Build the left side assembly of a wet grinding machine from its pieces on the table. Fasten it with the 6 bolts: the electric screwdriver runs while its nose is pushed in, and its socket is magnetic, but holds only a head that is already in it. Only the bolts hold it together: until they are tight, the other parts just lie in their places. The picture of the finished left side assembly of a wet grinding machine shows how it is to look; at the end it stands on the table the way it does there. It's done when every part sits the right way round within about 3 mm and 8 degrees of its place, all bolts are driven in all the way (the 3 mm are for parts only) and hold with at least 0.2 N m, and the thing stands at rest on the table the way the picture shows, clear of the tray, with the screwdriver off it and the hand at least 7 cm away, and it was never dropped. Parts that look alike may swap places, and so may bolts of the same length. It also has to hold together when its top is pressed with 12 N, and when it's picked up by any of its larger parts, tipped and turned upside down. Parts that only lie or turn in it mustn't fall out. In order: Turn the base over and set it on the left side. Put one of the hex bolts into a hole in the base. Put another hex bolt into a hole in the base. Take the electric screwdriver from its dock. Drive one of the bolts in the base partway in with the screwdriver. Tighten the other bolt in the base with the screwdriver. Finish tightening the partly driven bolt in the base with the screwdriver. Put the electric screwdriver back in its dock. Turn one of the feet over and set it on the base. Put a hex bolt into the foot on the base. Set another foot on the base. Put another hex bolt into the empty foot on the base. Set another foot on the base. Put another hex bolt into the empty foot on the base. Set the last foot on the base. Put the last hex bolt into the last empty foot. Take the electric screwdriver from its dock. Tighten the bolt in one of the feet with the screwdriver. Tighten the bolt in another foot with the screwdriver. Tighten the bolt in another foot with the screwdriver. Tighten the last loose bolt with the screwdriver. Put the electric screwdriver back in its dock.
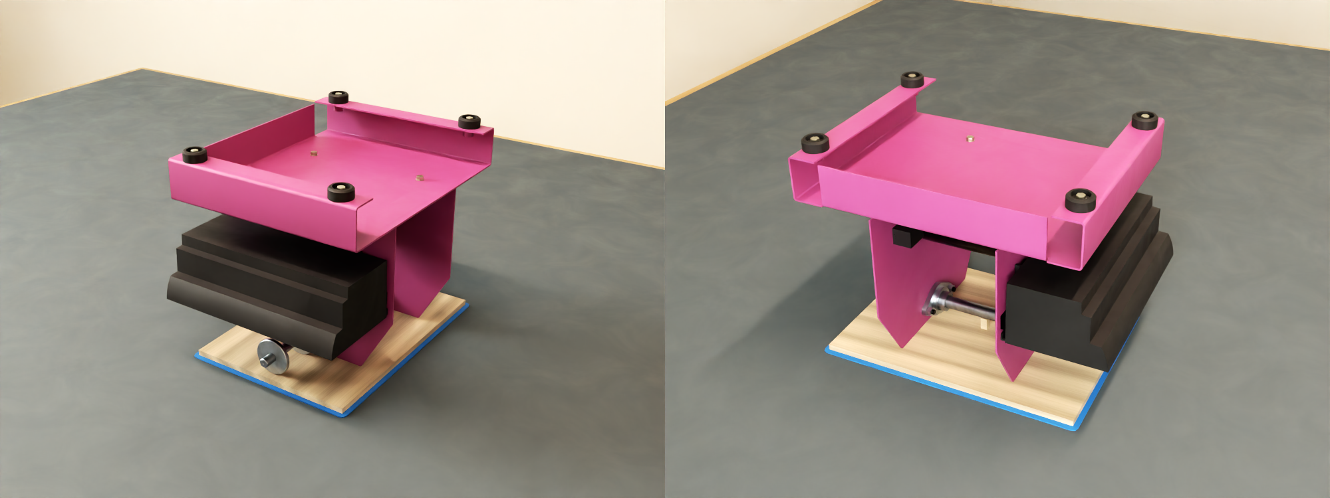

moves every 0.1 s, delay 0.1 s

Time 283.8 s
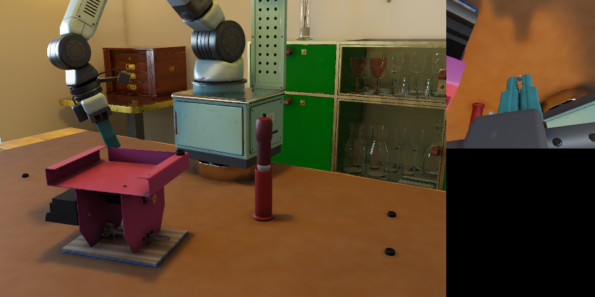C516 R439568503528595513459500591006e451447533

R532482464495502512500
R533483465495502512500
R536482465495502512500
R536483468495502511500
R536484469496501511500
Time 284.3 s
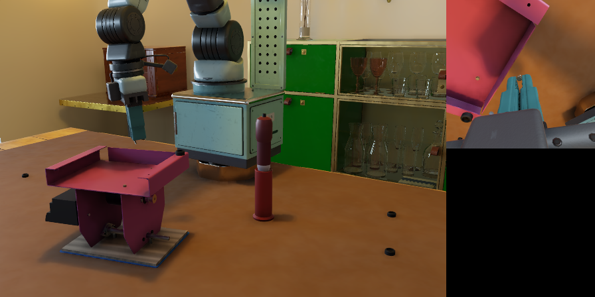C516 R456559486508600503463500593006e474437530

R535485468496501511500
R532487469496501510500
R529489471496502509500
R521497478497501507500
R511508489
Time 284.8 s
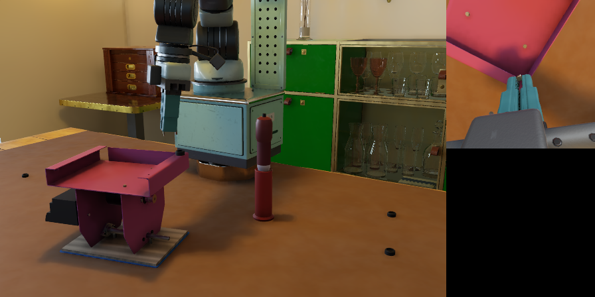C516 R474551469489599496465500594006e494435528

R503512497500500501500
R500507500
R500502500
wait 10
R501501500
R503502500
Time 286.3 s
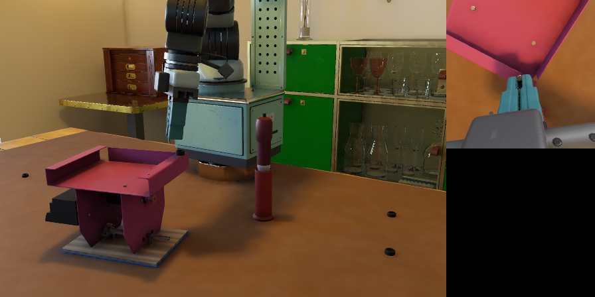C516 R477554466485599495465500594006e497437524

R504503501
R504504502
R503504502
R503504501
R503504501
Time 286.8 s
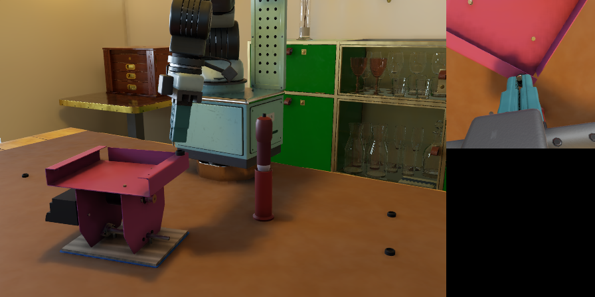C516 R479556467485599495465500594006e498438524

R504504502
R504504502
R504504501
R504504501
R503504501
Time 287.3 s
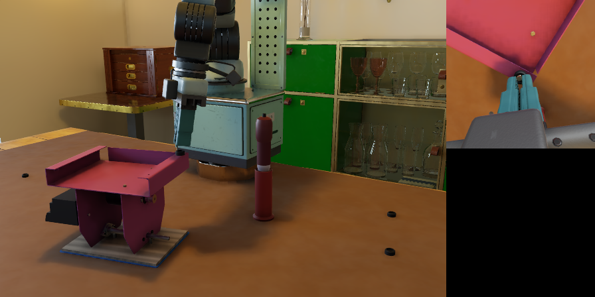C516 R481558468485599495465500594006e500438523

R501503500
R500503500
R500503500
R500500500
hold
hold
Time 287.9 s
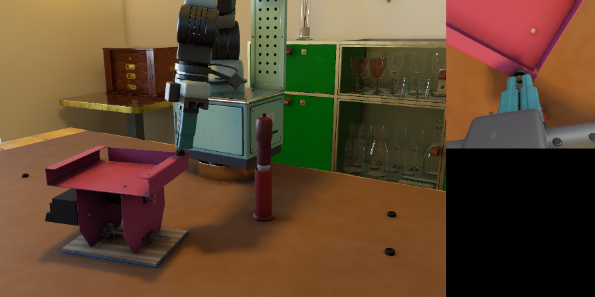C516 R481560468485599495466500594006e500439522

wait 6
R501501499
hold
R501501500
R501501501
hold
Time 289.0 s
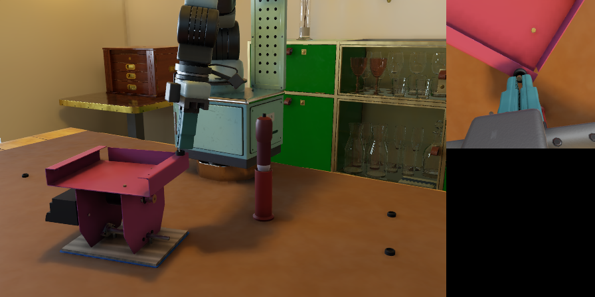C516 R482560468485599495465500594006e500439522

R500500501
R499501501
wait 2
R499500500
R499501499
hold
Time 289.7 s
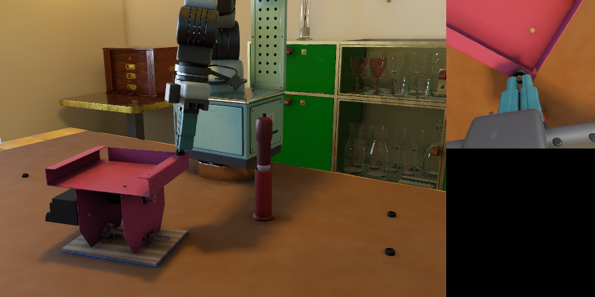C516 R481560468485599495465500594006e500439522

hold
R501501500
hold
hold
R500501500
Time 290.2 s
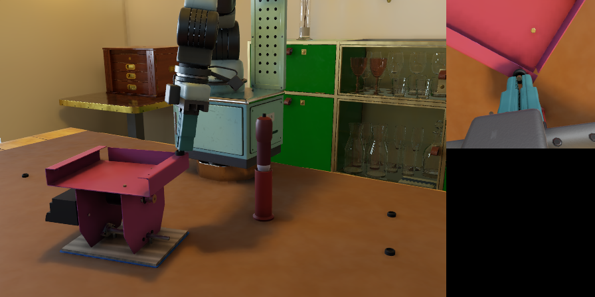C516 R482561468485599495465500594006e500439521

hold
hold
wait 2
Re508500500
hold
R500499501
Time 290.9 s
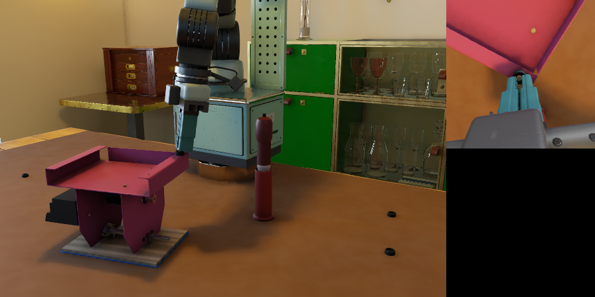C516 R481561468485599495465500594006e501440521

hold
R500499501
hold
R500501500
hold
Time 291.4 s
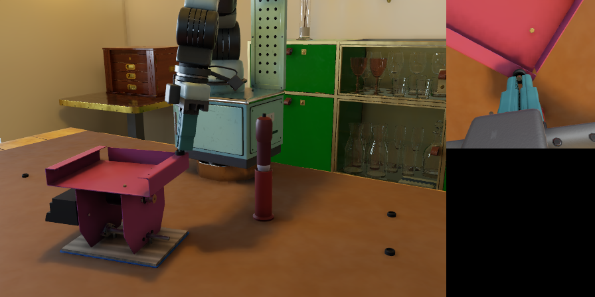C516 R481561468485599495465500594006e502439521

R500501500
hold
hold
hold
R500500500500501500520
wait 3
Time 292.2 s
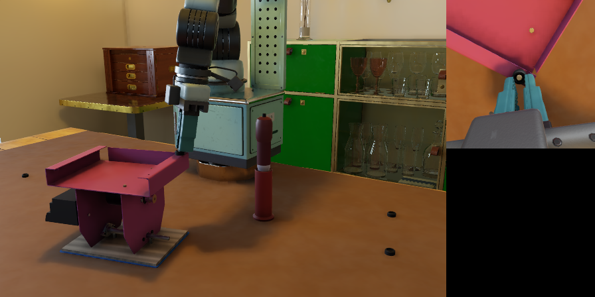C516 R481561468485599495466500594020e502440521

hold
hold
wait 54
R502494500500499500500
R506485500500498500500
R518489497500496499500
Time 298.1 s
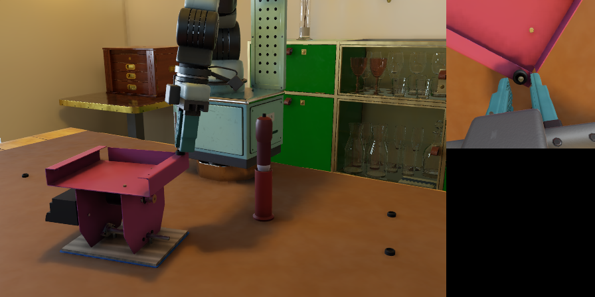C516 R482560468485599495466500594026e502439522

R533503491500494499500
R543515487501492499500
R546518485501491498538
R545518485501491498500
R543517486501491498500
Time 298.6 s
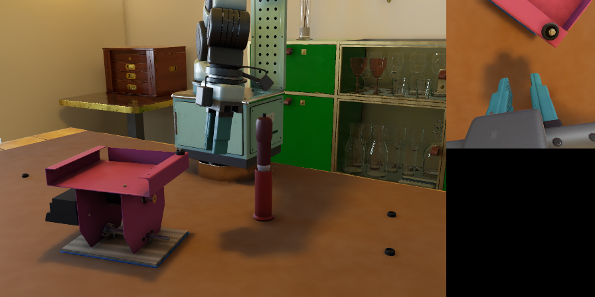C516 R499562463488599494455500589026e509442519

R544518486501490498500
R544518487501489498500
R546519487501489498500
R545519487501490498500
R544518487501490498500
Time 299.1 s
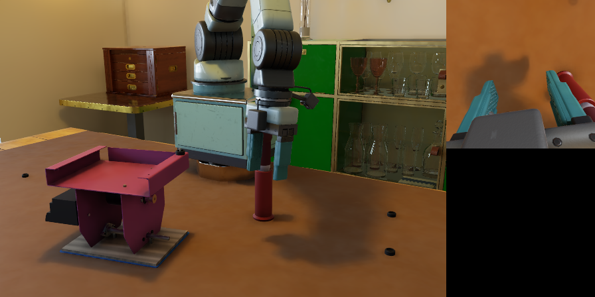C516 R521571457492600495440500580064e519452511

R545517488501489498500
R545517488501489498500
R545518488501490498500
R547519487502490498500
R547518487502491498500
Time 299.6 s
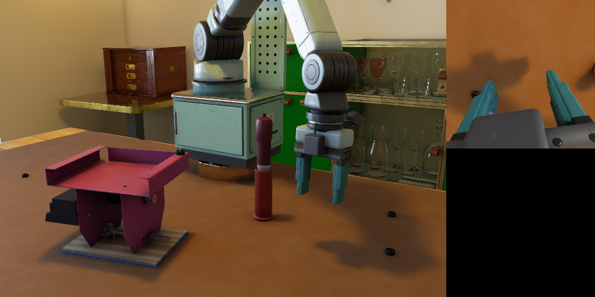C516 R549582450496600496424500565064e529465505

R545518487501491498500
R543519488501492498500
R537520489501493499500
R530521491501494499500
R519520493500496499500
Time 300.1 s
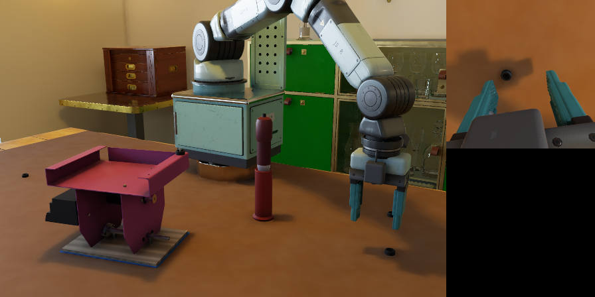C516 R571591444499600499415500553064e540485500

R509517496
R503512498499499500500
R500507500
R500502499
hold
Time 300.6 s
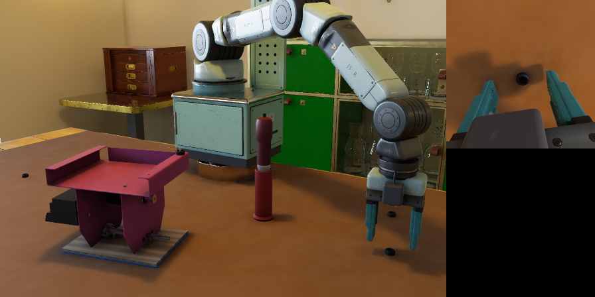C516 R578600441500600499412500548064e543496499

hold
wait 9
R500501501500500500476
R500504501
R500505501
R499505501
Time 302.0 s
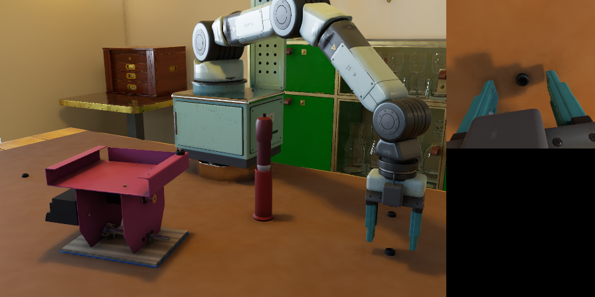C516 R578601441500600499412500548064e543496499

R499505501
R500506501
R501506501
R501505501
R500505501
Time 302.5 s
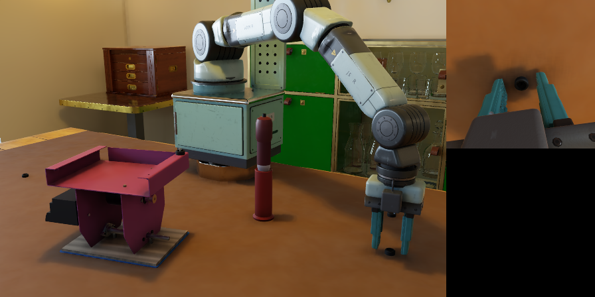C516 R578604442500600499412500548040e543498499

R500505501
R500504500
R500503500
hold
R500502500
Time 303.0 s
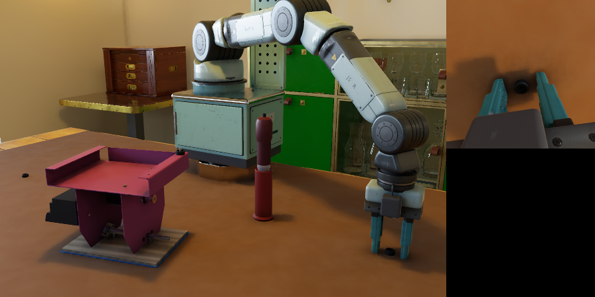C516 R578606442500600499412500548040e543500499

R500502500
R500500500
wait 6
R500500500500500500473
hold
hold
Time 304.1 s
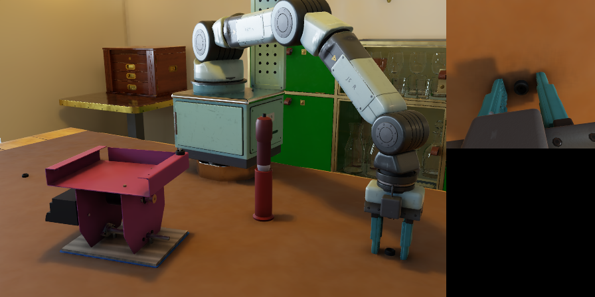C516 R578607442500600499412500548035e543500499

hold
hold
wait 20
R497492500501501500500
R493481500501502500500
R481476500500503500500
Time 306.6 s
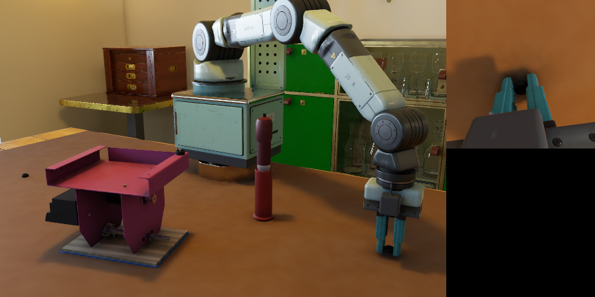C516 R578605442500600500413500549018e543499498

R466477500500506500500
R456479499500508500500
R452479497500508500500
R452479496500508500500
R453480497501509500500
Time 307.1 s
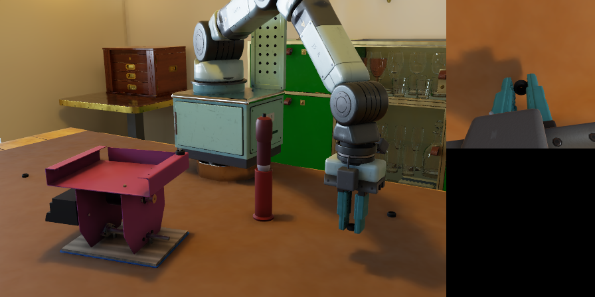C516 R557592441500600499420500559018e533482498

R454481497501509500500
R453481497500510500500
R454482498500510500500
R454481498500510500500
R455481498501510500500
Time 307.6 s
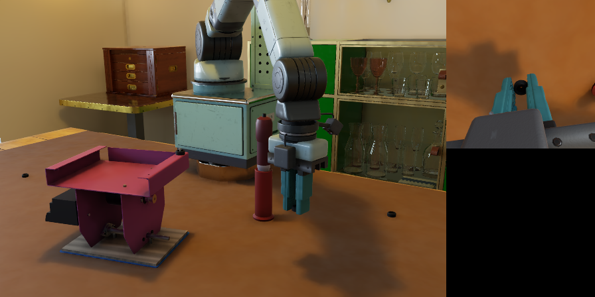C516 R531582439500600499432501573018e518469499

R453480498501510500500
R456481498500510500500
R454480496500510501500
R453480497500510501500
R453480498500509500500
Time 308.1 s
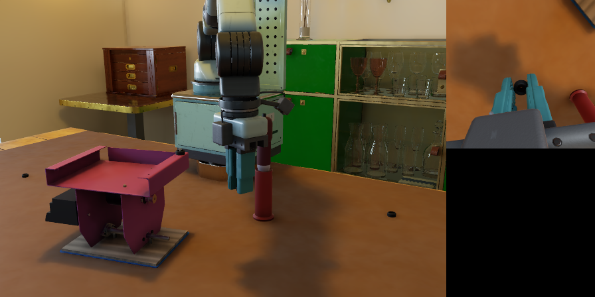C516 R506571438500600500447500585018e505461501

R452479498500509500500
R453480497500509500500
R452480496500509500500
R452480496500508500500
R458484496500507500500
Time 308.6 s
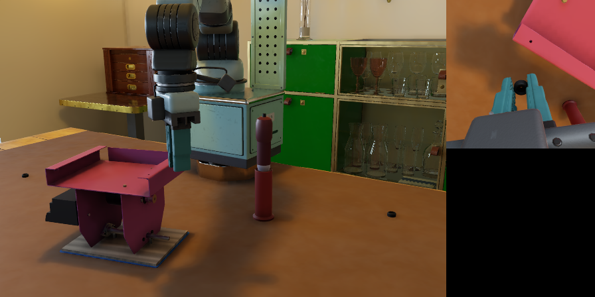C516 R480559436500600500462500593018e492457504

R461488497500507500500
R474499499500505500500
R488508499
R498511500
R500507501
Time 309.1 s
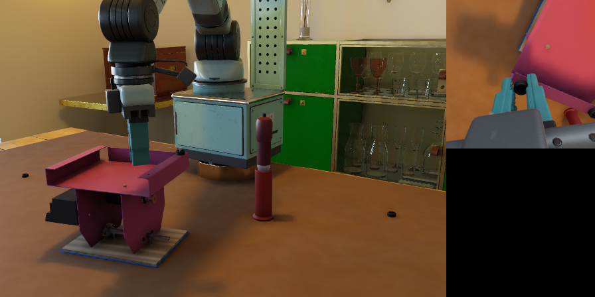C516 R465558435500600500470500596018e485459504

R500503501
hold
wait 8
R502501500
R504503501
R504504501
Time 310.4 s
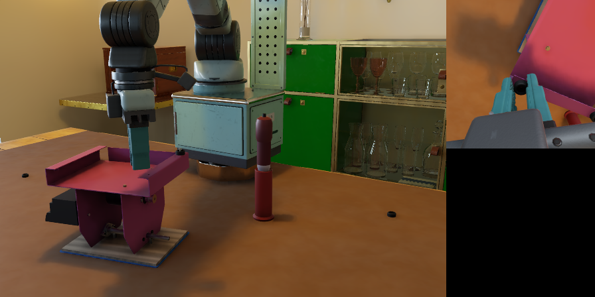C516 R465559435500600500470500596018e485460503

R503503501
R503504501
R503504501
R502504501
R502503501
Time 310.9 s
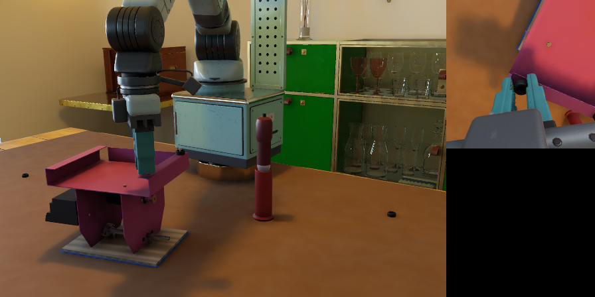C516 R467561436500600500470500595018e486460503

R501502500
R500502500
hold
R500502500
R500502500
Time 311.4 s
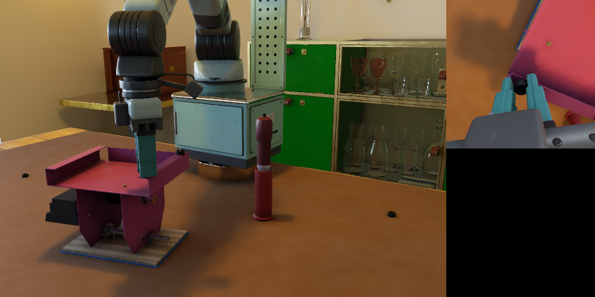C516 R468563436500600500470500595018e486460503

R500503501
R500500500
hold
hold
hold
hold
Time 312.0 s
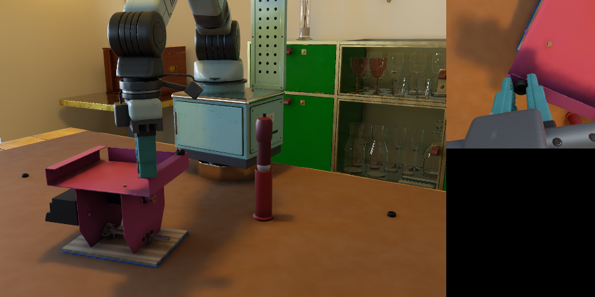C516 R468563436500600500470500595018e486461503

hold
R500500500500500500515
R500500500500500500512
hold
hold
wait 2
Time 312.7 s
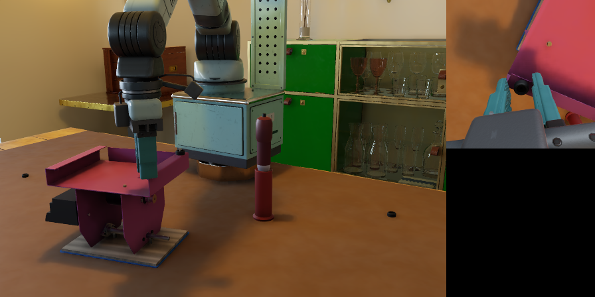C516 R468563436500600500470500595030e486461503

hold
hold
hold
hold
hold
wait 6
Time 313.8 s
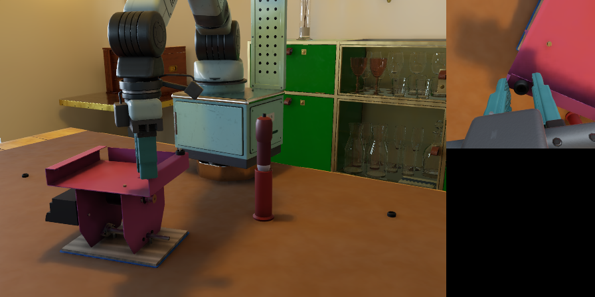C516 R468563436500600500470500595030e486461503

hold
hold
hold
hold
hold
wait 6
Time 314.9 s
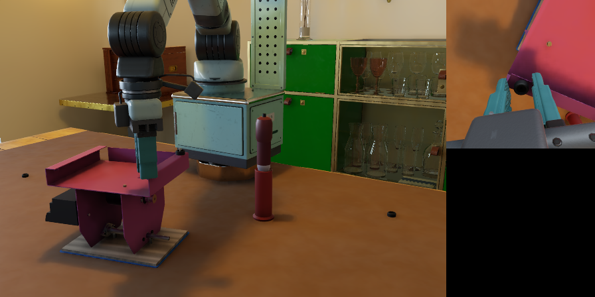C516 R468563436500600500470500595030e486461503

hold
hold
hold
hold
hold
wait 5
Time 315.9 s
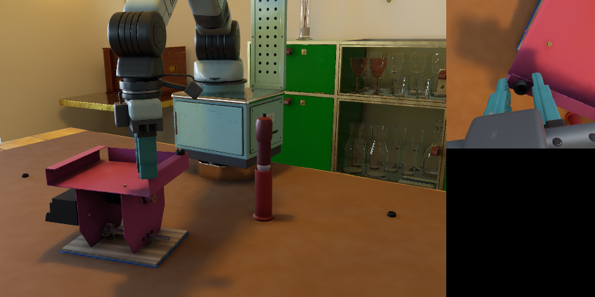C516 R468563436500600500470500595030e486461503

hold
hold
hold
hold
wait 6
R500499500
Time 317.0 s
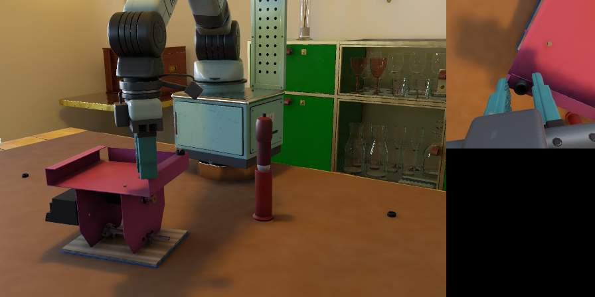C516 R468563436500600500470500595030e486461503

R499491503
R498482508501501498500
R493484523502501496500
R487493539502501494500
R482497545502501493500
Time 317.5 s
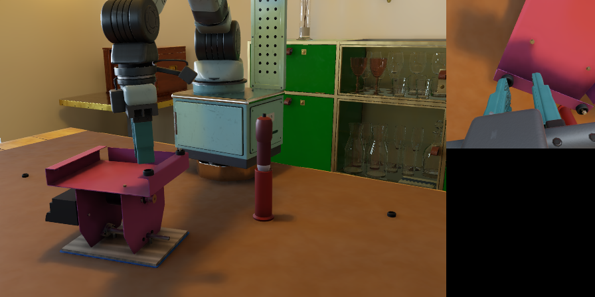C516 R466557443504600501471500596030e484456507

R480498546502501492500
R480500544502501492500
R478502546503501492500
R478502545503501491500
R476502547503501491500
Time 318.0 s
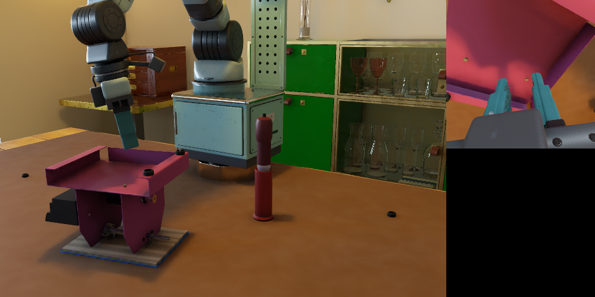C516 R456557465517598504473500596030e472447519

R477504546503501491500
R479505544503502491500
R479505543503502490500
R476505544503501490500
R474505543503501490500
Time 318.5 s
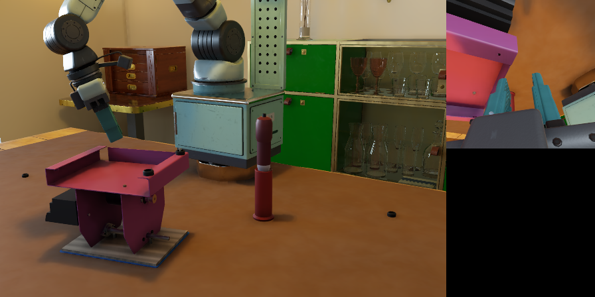C516 R442560492536593509476500597030e458445529

R474505542502501490500
R474507544502501490500
R476509544503501490500
R478509544503502490500
R480509543502502490500
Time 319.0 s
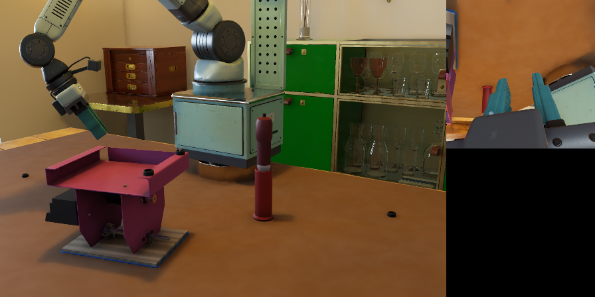C516 R428563516553584512478500598030e443451537

R482511542502501490500
R483514544503501490500
R484515544502501491500
R484514543502501491500
R484515543502501490500
